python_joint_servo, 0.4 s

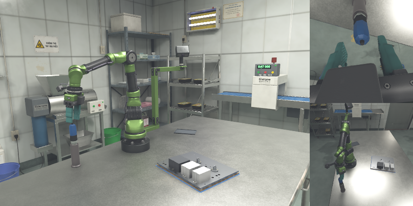R joints 44 1 -52 107 -29 80 -146, -56 -351 1001, -12 -8 -99, 50 -87 0, 54. Camera 948 -901 1259, -65 74 -18, 75 66 -2
arm.servo_j([0.759, 0.021, -0.904, 1.870, -0.508, 1.394, -2.544])
arm.gripper.move(0.054)

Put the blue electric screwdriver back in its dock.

arm.servo_j([0.758, 0.021, -0.902, 1.867, -0.511, 1.400, -2.544])
